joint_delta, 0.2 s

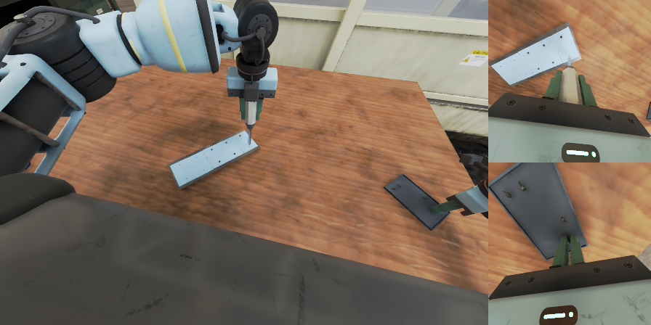R joints 98 79 -82 97 -96 77 -13, 453 -503 776, 0 0 -100, 52 -85 0, 6. L joints 125 21 -88 85 -87 93 74, 552 78 922, 0 0 -100, 16 -99 0, 30. Torso joints 357. Base. Camera 198 15 1243, 51 12 -85, 22 -97 0

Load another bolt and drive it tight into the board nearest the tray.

R502492501501493505510514 L501500500500501501500485 B500500500
